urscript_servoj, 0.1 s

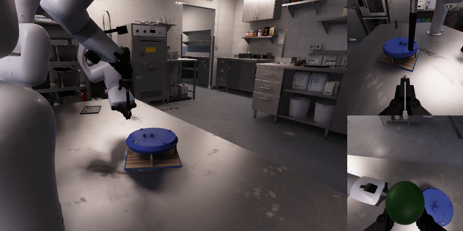R joints 50 0 17 121 -56 47 -86, 372 124 280, 71 11 -70, 14 -99 -1, 33. L joints -36 18 24 140 60 70 -154, 406 199 93, -10 -91 -40, -99 11 -1, 2. Camera 101 -587 343, 54 79 -30, 83 -56 1
servoj([0.8692, -0.0067, 0.2938, 2.1063, -0.9739, 0.8286, -1.5059]) # right
rq_move(160) # right
servoj([-0.6229, 0.3090, 0.4227, 2.4409, 1.0496, 1.2219, -2.6870]) # left
rq_move(250) # left

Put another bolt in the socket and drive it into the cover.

servoj([0.8696, -0.0075, 0.2944, 2.1050, -0.9733, 0.8307, -1.5068]) # right
rq_move(255) # right
servoj([-0.6062, 0.4555, 0.4409, 2.3470, 0.9882, 1.3208, -2.7081]) # left
rq_move(255) # left
